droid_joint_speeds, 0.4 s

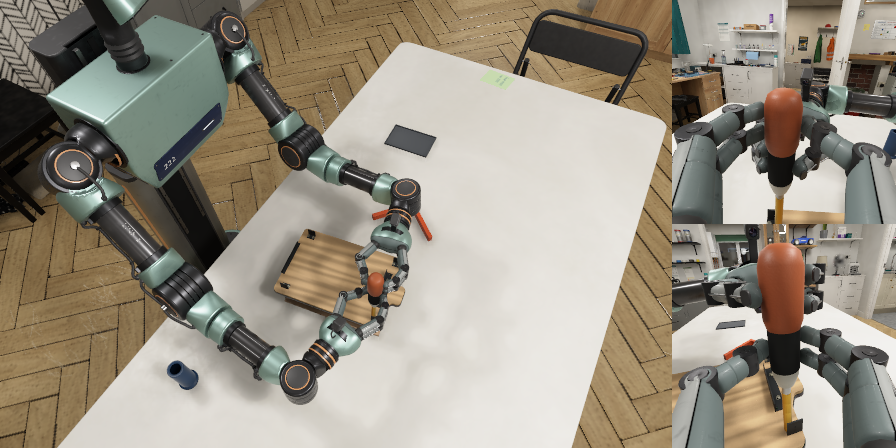R joints 41 8 49 94 -86 0, 657 -82 206, 16 99 -3, 99 -16 2, 24, tips 0 -20 145, 12 21 146, -12 20 146. L joints 40 -9 57 83 -75 7, 656 -70 254, 17 -98 3, -98 -17 -1, 28, tips 0 22 144, 12 -23 146, -12 -23 146. Torso joints 671. Base. Camera 831 -444 1088, -32 46 -83, 86 51 -5

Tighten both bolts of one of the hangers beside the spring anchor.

[0.05, 0.00, -0.09, 0.02, -0.07, -0.04, 0.72, 0.000, -0.029, 0.004, 0.000, 0.026, 0.003, 0.000, 0.026, 0.003, -0.07, -0.02, 0.13, -0.05, 0.06, 0.06, 0.90, 0.000, 0.000, 0.000, 0.000, 0.000, 0.000, 0.000, 0.000, 0.000, 0.000, 0.000, 0.000, 0.000]
